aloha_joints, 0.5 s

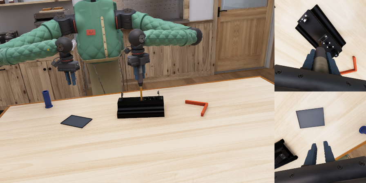R joints 73 45 -74 117 81 -99 95, 677 -143 202, 0 0 -100, -42 -91 0, 20. L joints 72 49 -69 110 -100 100 -97, 741 231 215, 0 0 -100, -42 91 0, 31. Torso joints 663. Base. Camera 1909 113 635, -92 8 -39, 12 99 -8
[1.252, 0.854, -1.206, 1.912, -1.737, 1.746, -1.702, 0.28, 1.278, 0.777, -1.292, 2.046, 1.409, -1.720, 1.664, 0.18, 0.663, 0.000, 0.000, 0.000]

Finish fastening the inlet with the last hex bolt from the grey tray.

[1.257, 0.854, -1.202, 1.913, -1.728, 1.751, -1.705, 0.19, 1.278, 0.777, -1.292, 2.046, 1.409, -1.720, 1.664, 0.18, 0.663, 0.000, 0.000, 0.000]
